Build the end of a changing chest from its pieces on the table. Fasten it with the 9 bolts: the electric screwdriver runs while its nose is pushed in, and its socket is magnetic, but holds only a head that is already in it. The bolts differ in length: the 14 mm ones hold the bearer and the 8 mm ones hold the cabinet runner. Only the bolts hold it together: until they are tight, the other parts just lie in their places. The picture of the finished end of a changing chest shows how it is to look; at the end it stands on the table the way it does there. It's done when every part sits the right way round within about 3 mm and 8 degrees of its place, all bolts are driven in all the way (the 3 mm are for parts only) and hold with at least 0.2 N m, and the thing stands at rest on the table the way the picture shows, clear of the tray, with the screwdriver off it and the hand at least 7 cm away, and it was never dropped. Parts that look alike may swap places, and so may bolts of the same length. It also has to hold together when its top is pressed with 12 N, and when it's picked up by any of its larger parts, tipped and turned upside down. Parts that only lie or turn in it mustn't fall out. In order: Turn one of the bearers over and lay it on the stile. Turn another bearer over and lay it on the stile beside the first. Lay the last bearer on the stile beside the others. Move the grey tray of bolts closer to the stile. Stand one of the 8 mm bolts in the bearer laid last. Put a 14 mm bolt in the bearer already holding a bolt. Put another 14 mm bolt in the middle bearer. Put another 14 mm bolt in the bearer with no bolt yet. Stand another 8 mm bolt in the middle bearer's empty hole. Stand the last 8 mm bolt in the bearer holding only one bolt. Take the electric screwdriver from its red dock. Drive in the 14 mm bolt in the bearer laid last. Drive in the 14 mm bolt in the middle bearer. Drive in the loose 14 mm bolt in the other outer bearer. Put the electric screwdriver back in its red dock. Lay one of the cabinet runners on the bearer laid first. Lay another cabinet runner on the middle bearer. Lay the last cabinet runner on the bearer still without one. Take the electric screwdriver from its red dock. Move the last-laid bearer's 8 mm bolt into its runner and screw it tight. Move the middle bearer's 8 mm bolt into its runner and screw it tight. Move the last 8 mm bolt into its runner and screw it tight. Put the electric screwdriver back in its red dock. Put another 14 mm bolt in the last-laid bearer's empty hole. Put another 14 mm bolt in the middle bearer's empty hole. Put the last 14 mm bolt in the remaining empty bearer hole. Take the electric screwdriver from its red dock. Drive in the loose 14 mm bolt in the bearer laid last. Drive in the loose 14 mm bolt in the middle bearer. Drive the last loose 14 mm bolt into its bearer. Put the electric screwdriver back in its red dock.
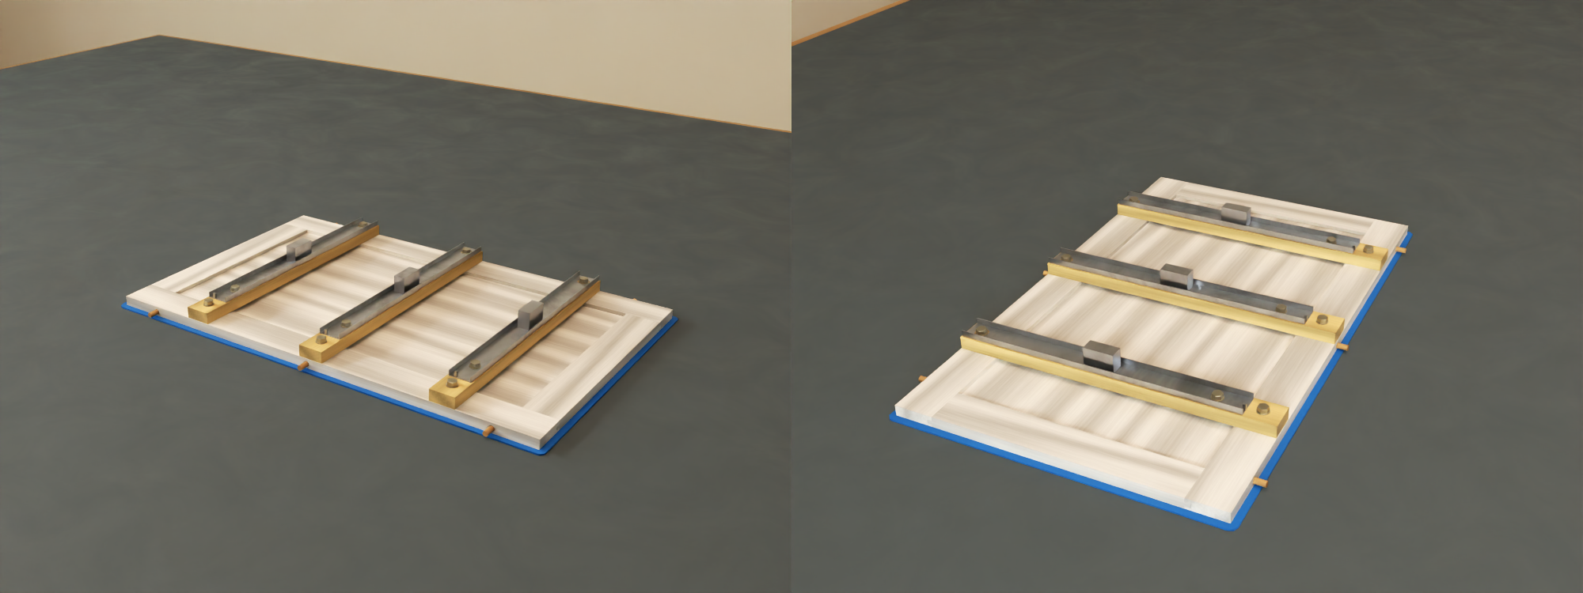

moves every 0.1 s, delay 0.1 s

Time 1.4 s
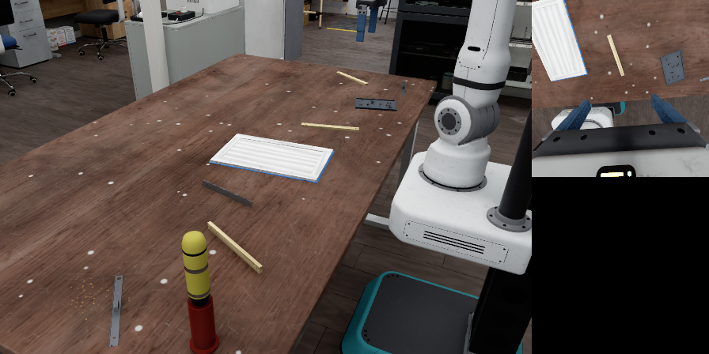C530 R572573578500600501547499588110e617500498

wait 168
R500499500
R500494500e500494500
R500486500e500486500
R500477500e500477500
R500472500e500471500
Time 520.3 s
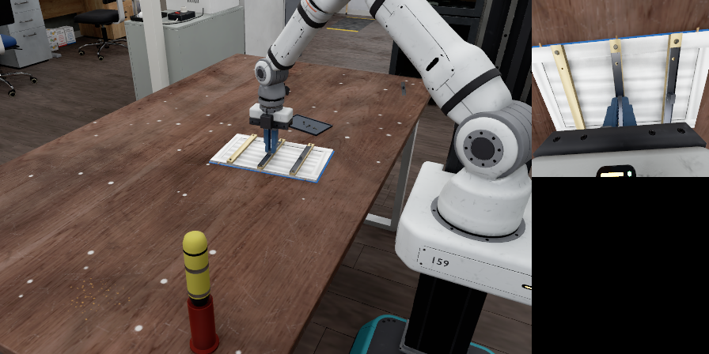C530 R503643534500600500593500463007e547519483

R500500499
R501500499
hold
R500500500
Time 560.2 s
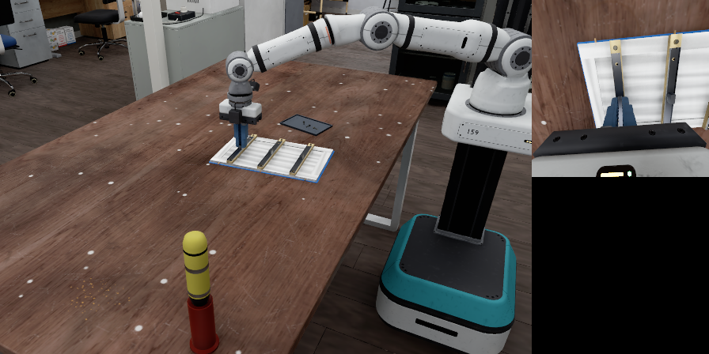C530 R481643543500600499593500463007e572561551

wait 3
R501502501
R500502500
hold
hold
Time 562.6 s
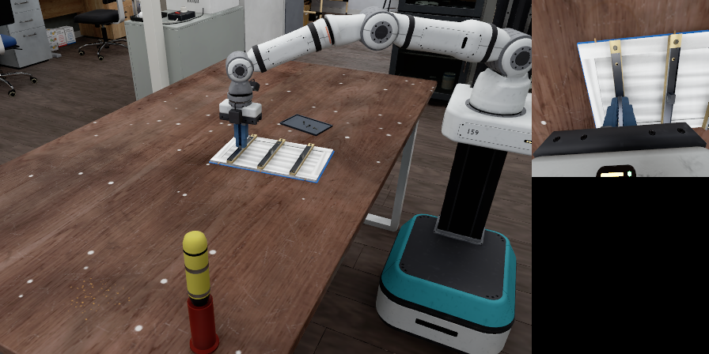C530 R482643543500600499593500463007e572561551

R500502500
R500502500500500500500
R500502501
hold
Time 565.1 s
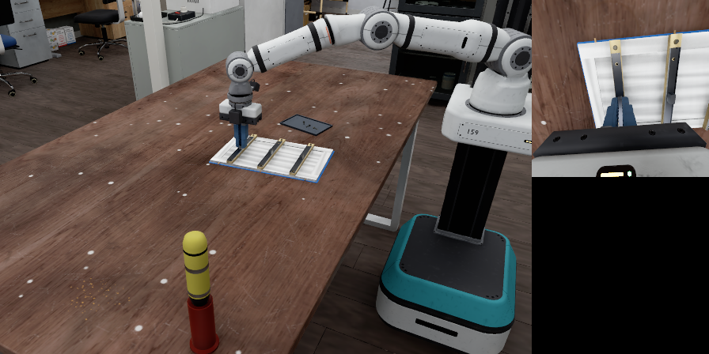C530 R482643542500600500593500463007e572561551

R500501500
R500501501
hold
R500501500
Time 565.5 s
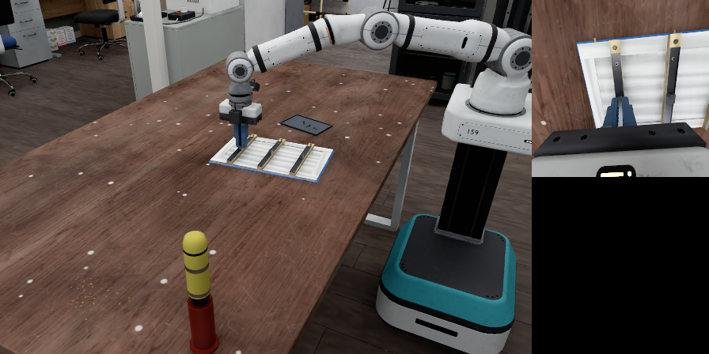C530 R482643542500600500593500463007e572561551

hold
hold
hold
hold
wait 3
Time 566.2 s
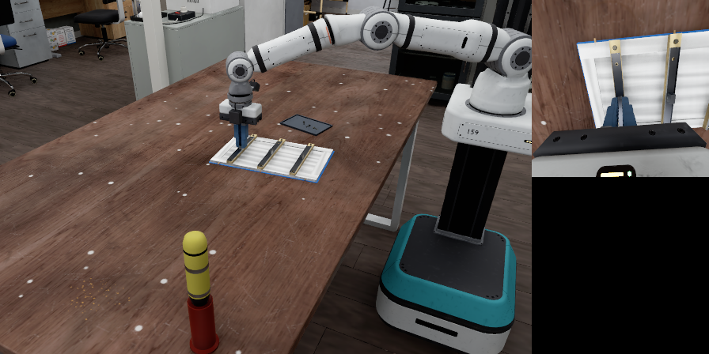C530 R482643542500600500593500463007e572561551

hold
hold
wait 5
R499500500500500500519
hold
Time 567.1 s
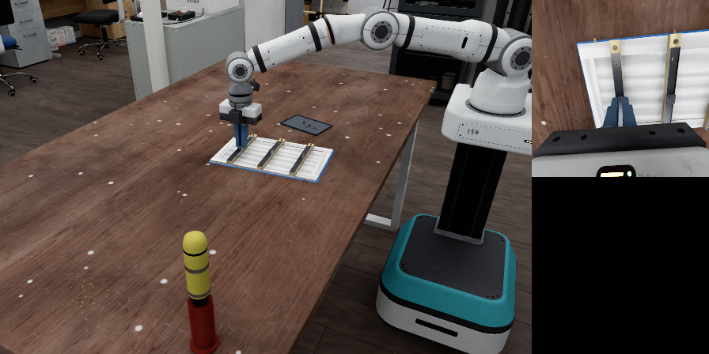C530 R482643542500600500593500463007e572561551

hold
hold
hold
hold
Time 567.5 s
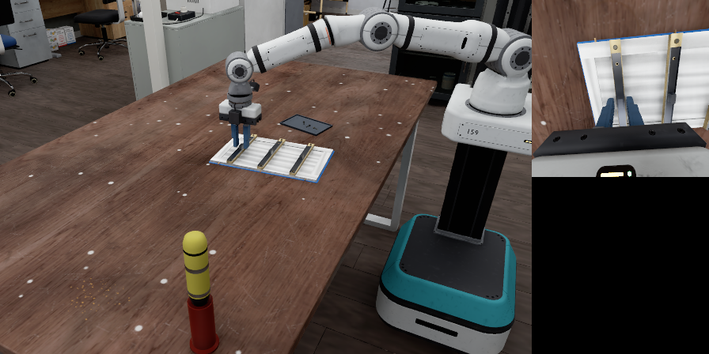C530 R481643542500600500593500463026e572562551

hold
R500493500
R501484499
R501473499
R500467499
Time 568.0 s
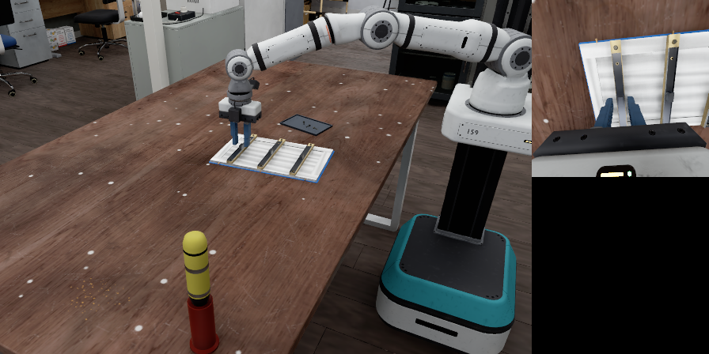C530 R481640542500600500593500463026e572560551

R499469500
R499476500
R500486500
hold
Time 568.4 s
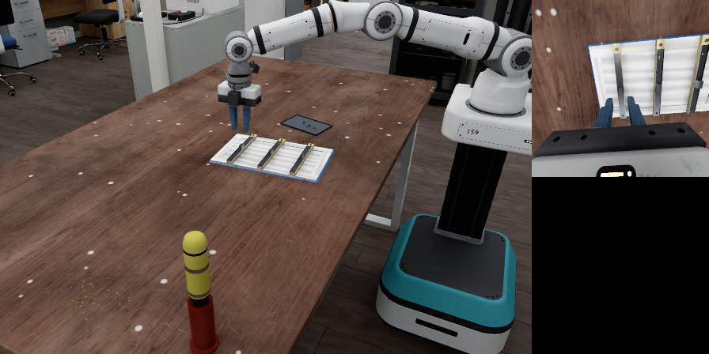C530 R481628542500600500593500463026e573555551

hold
hold
hold
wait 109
B501500500
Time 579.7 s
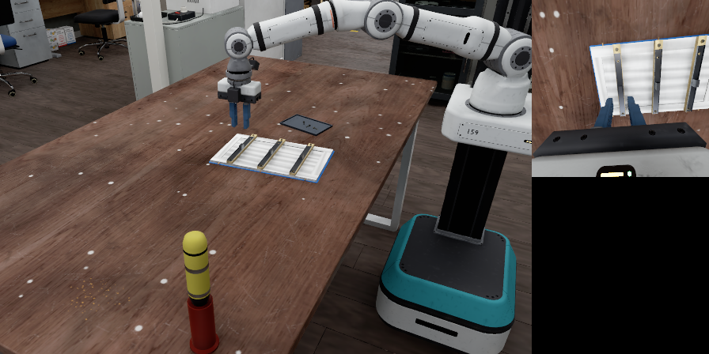C530 R481627542500600500593500463026e573554551

B504500500
B509500500
B515500500
B520500500
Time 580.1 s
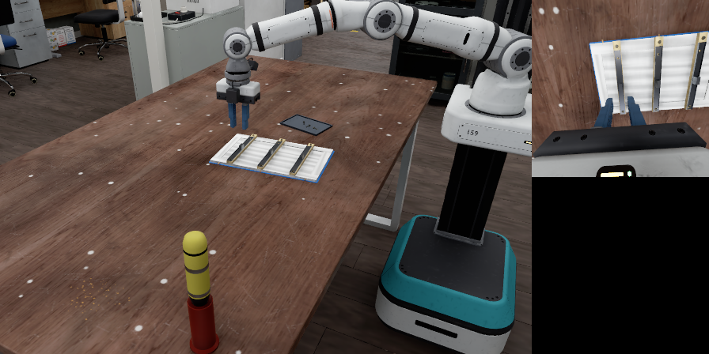C530 R480627540500600500593500463026e572554549

B524500500
B529500499
R500500501 B534500499
B538500499
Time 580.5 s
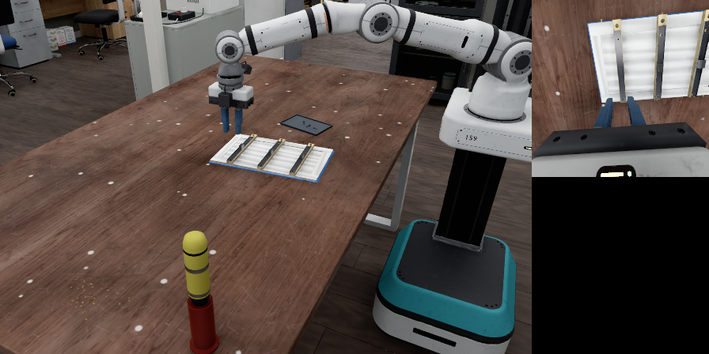C530 R475627531500600500593500463026e568554541

B542500499
R500499501 B545500499
B548500498
B551500498
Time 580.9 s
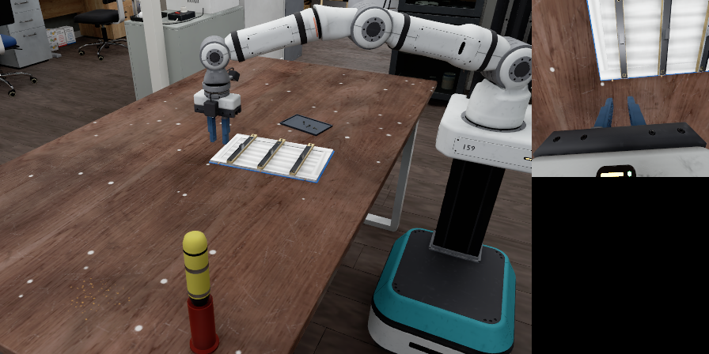C530 R467627515500600500593500463026e560554526

R499500501 B554500498
B555500498
B556499497
R500499501 B557499497
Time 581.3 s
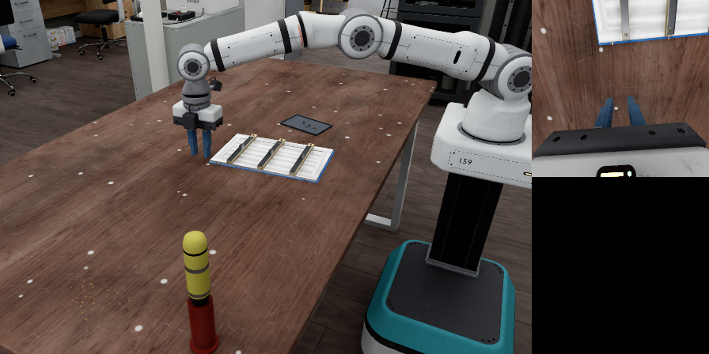C530 R457627496500600500593500463026e550555507

B558499498
R500500499 B557499499
B556499499
B555499499
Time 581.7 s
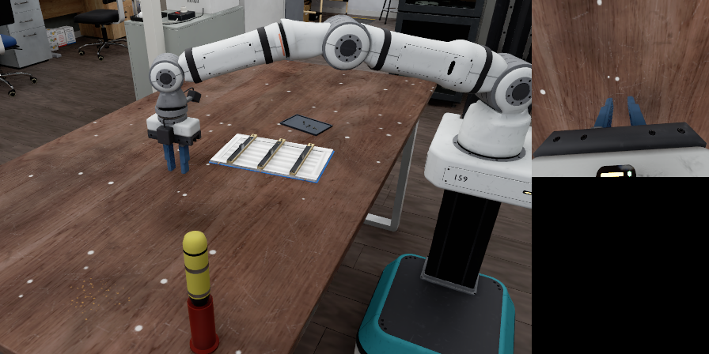C530 R446627477500600500593500462026e540555487

R500500499 B553499500
R500500498 B551499501
R501499498 B549499502
B546499502
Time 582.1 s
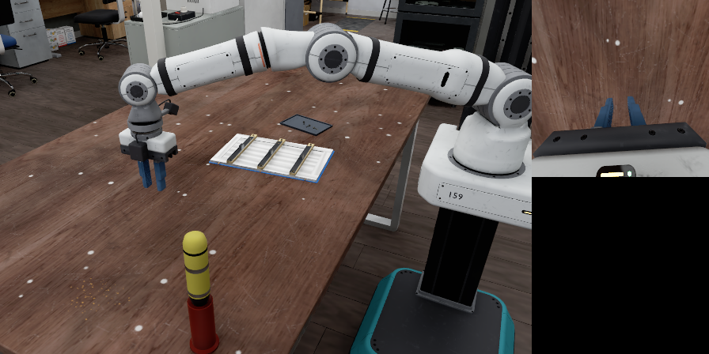C530 R436627458500600500592500462026e529555468

R500500499 B542499502
B538499502
R500499500 B534499502
B530499502
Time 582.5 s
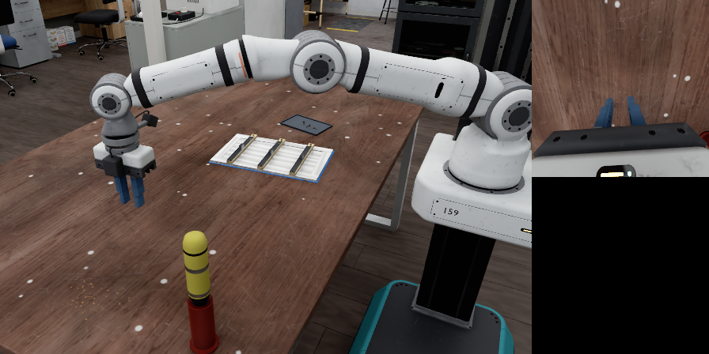C530 R428627443500600500592500462026e521555453

B525499502
B520499502
R501500501 B515499502
B509499502
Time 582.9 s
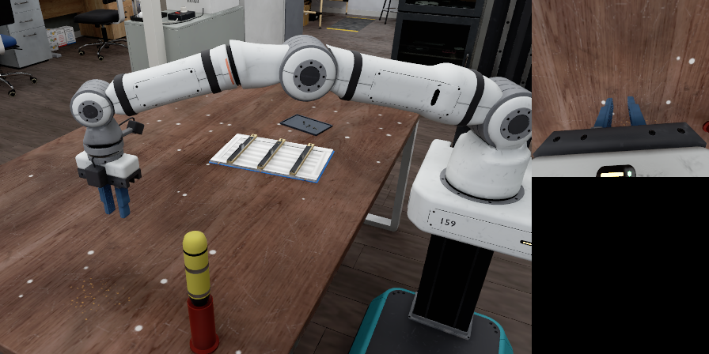C530 R424627435500600500592500462026e516555443

B504499502
hold
hold
hold
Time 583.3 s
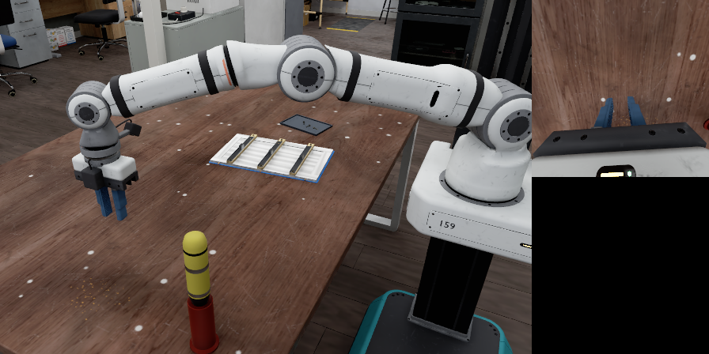C530 R423627433500600500592500462026e515555441

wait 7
B500500500
hold
hold
hold
R500499500
R500490499
R501479498500498500504
R506466491500495500500
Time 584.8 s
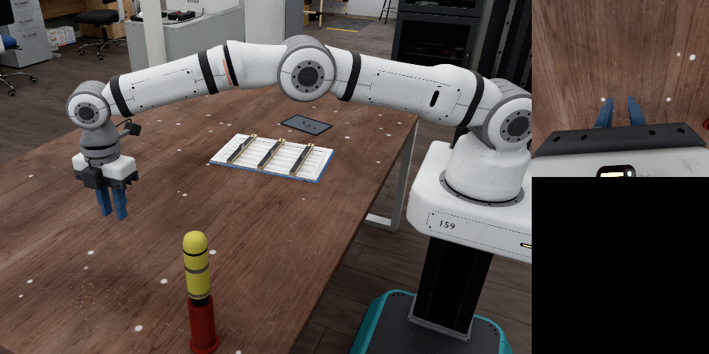C530 R423626433500600500592500462026e515554441

R512459484500490500505
R519456476500485500500
R525459471500482500507
R529463466500479500500
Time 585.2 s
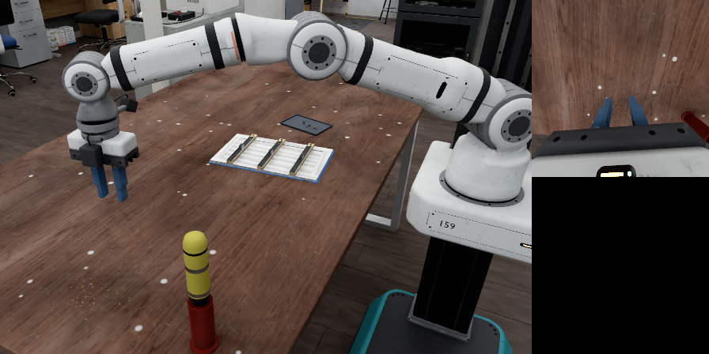C530 R427610427500600500597500474031e520542438

R531467463500477500509
R533471461500475499500
R534475461500474499509
R536479460500473499500
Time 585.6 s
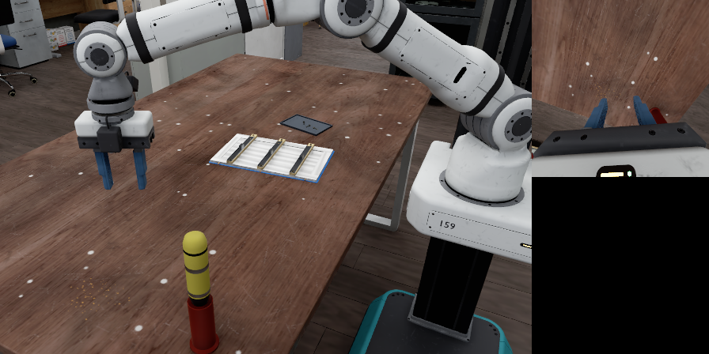C530 R440597413499600500600501506047e530524432

R536481460500472499504
R534482459500471499500
R532483458500471499500
R532487458499471499500
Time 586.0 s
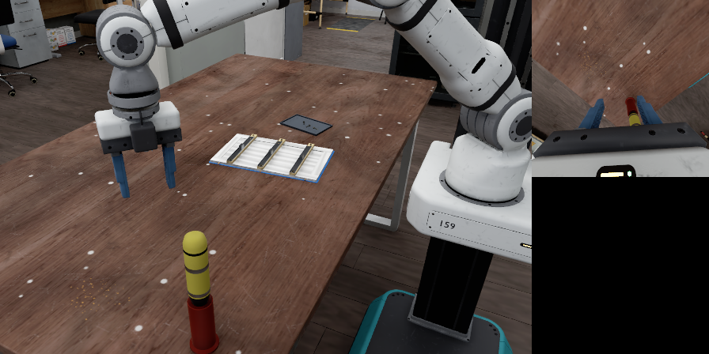C530 R454589396500600500590500544059e541513425

R532491459499472500500
R530495464500474500500
R526498469500478499500
R519502478500484499500
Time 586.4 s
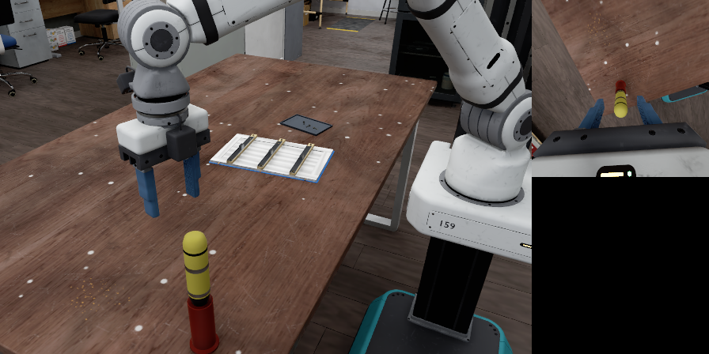C530 R467585379499600500566500575059e550507419

R512504486500490500500
R506504493500495500500
hold
hold
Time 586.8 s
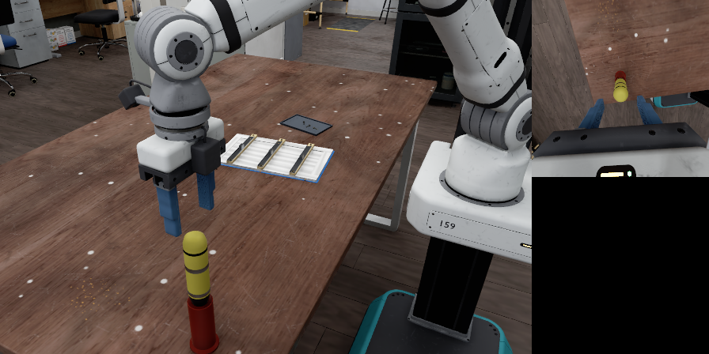C530 R473586373500600501552500585059e552506417

R500499500
hold
hold
hold
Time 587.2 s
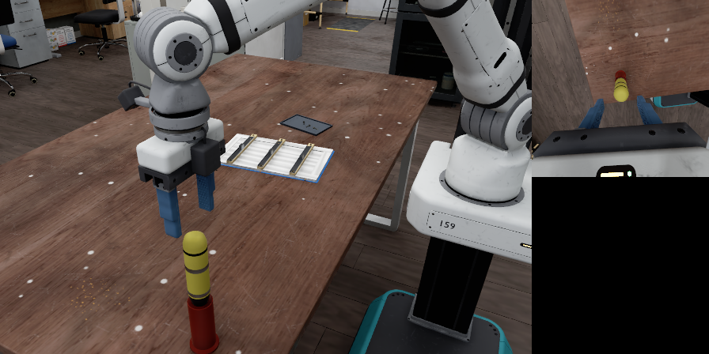C530 R473586372500600501552499585059e552506416

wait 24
R501503500
R502510500
R502517500
R501523500
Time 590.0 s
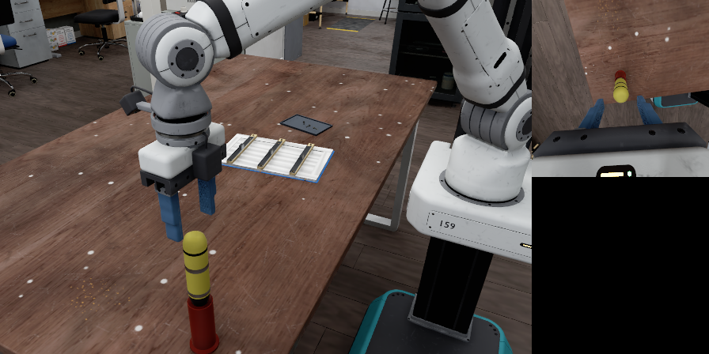C530 R473589372500600501552500585059e552506416

R500527500
R500529501
R500530501
R500528501
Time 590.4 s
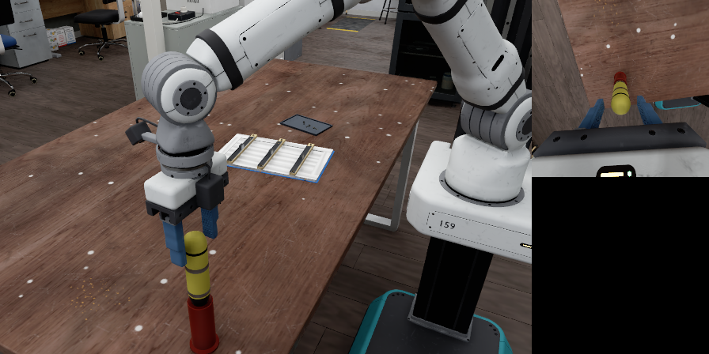C530 R473600373500600501552499585059e550509415

R500526500
R500521500
R499514500
R500506500
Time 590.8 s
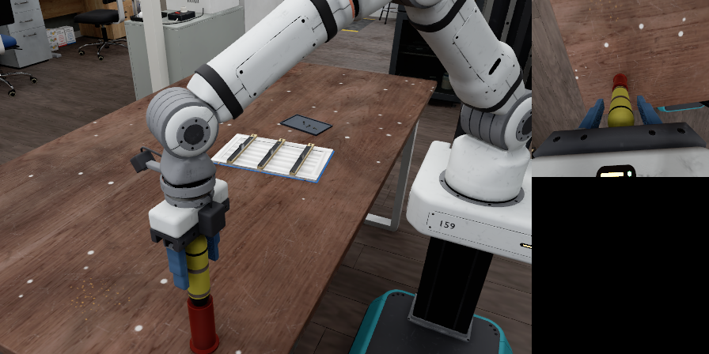C530 R473610373500600501552499585059e548512414

R500502500
R500500500
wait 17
R500500500499500500460
R500500500499500500460
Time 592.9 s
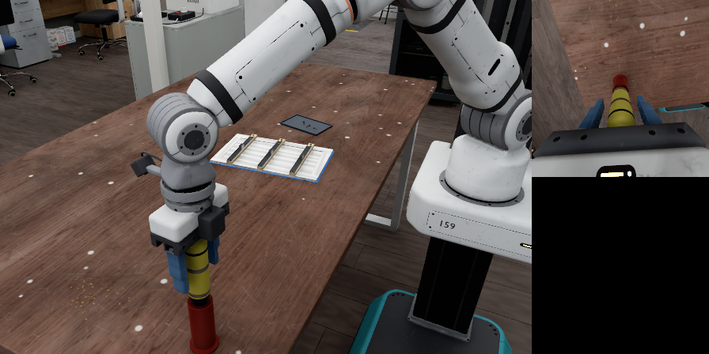C530 R473611373500600501552499585059e547512413

R500499500500500500460
R500499500500500500460
R500500500500500500460
R500500500500500500464
